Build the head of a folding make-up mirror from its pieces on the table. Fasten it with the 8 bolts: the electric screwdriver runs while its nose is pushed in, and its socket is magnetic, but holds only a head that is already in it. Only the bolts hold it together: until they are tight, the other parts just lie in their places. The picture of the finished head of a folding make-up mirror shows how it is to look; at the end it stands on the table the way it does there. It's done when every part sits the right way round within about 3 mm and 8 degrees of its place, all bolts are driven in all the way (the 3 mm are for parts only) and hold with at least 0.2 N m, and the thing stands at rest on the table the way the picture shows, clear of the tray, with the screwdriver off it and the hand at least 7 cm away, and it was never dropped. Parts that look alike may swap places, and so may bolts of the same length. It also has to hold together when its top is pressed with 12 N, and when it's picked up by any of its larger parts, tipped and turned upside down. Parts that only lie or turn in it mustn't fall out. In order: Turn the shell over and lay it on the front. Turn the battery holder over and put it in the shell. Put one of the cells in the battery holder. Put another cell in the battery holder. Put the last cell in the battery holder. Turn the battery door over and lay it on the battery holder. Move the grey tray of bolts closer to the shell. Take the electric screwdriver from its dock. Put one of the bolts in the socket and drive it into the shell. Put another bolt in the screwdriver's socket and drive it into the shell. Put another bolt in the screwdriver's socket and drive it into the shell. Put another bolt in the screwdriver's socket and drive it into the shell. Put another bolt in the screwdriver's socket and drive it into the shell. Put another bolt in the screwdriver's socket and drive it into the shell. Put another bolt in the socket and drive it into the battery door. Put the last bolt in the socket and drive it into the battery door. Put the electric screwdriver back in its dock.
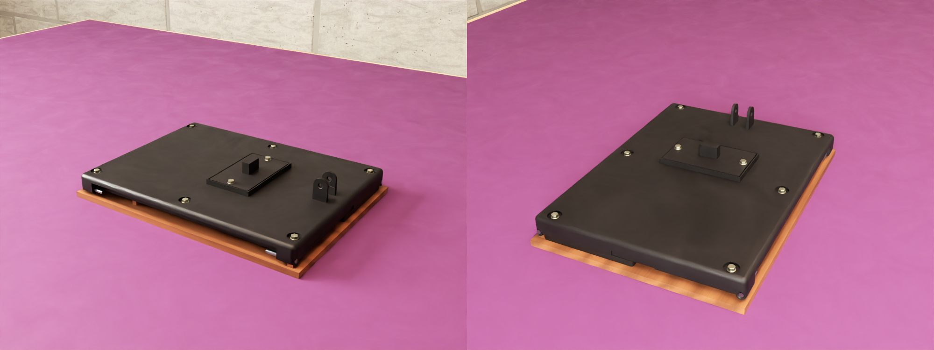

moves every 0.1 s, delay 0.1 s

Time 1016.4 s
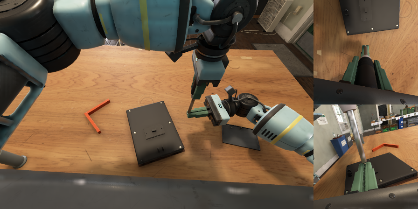C554 R534606315401509486486500599002e625585256 L534575315500600500504500600031e458524301 E503554

L499505500
hold
R500498500500500501500
L499503500
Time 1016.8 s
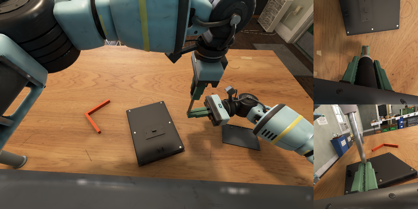C554 R534606315401509487487501599002e625585256 L534576315500600500504500600031e458524301 E503554

L499501500
L500498500
L500497500
L500498500
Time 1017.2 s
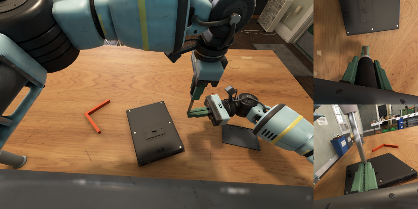C554 R534605315401508487487500599001e625585256 L534575315500600500504500600031e458524301 E503554

hold
hold
hold
hold
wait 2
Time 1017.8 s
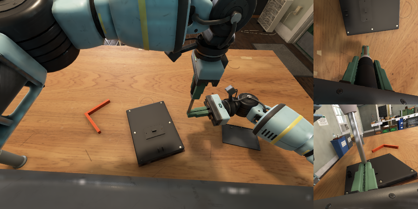C554 R534605315401508487487500599001e625585256 L534575315500600500504500600031e458524301 E503554

hold
hold
hold
hold
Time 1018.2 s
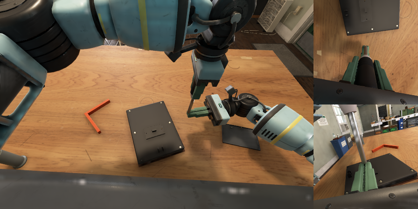C554 R534605315401508487487500599001e625585256 L534575315500600500504500600031e458524301 E503554

hold
hold
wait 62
R500500500500500500514
R500500500500500500508
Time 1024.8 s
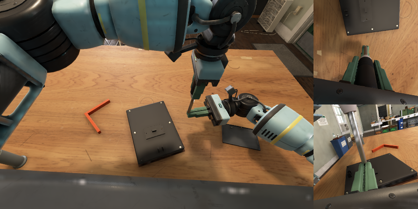C554 R534605315401508487487500599010e625585256 L534575315500600500504500600031e458524301 E503554

hold
R500500500500500500497
hold
L500498500
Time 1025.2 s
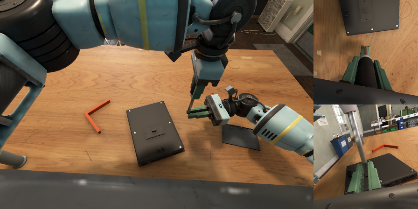C554 R534605315401508487487500599012e625585256 L534575315500600500504500600031e458524301 E503554

R500500500500500500497 L500496500
R502500500 L498495498
R505500500 L496494496
R510500501 L489495492
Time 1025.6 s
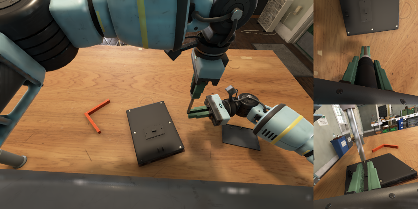C554 R535605315401508487487500599009e625585256 L533573314500600500504500600031e457523301 E503554

R516499502 L481498487
R522500502502500497500 L473505481
R525502502505499493500 L467512476
R527504501508498487500 L464515472
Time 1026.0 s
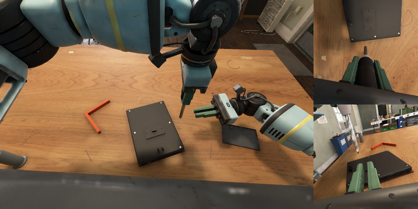C554 R544605316402514487486497599009e628582254 L522575306500600501504499600031e444523303 E503554

R527506501511497482500 L463516469
R527509501514496478500 L462516468e465503498
R527511502515495475500 L461517469
R528511502515493474500 L462517471
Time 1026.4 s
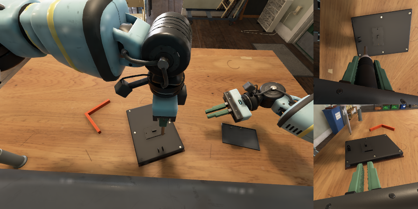C554 R556610317412546487477483596009e634572254 L505583293500600501504499600031e428526302 E503554

R529511501515492474500 L463517472
R530511501514491474500 L468517475
R531511500513489473500 L475519480
R532509500512488473500 L484519487
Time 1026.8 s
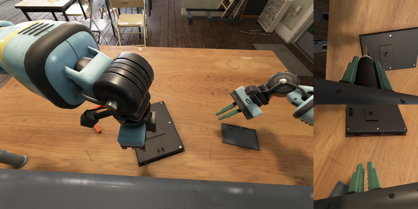C554 R567614317435576490459476588009e637566254 L492590283500600501504499600031e418529301 E503554

R532508500510488473500 L491519493
R531508501509488473500 L496515497e499506501
R531507502508487473500e500489507 L499510499
R528509501506488476500 L501504499
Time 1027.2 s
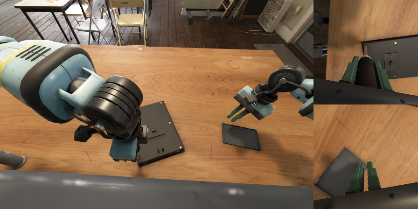C554 R583617316478597495433488573009e638559255 L489597279500600500504500600031e415532299 E503554

R522510503505491481500
R514521499502494487500
R508522500501496492500
R504524500500498496500
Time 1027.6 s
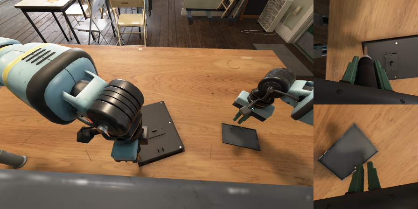C554 R590625318499600499424500565009e637560257 L489598279500600500504500600031e415533300 E503554

R501523501
R501517501
R500511500
R500506500
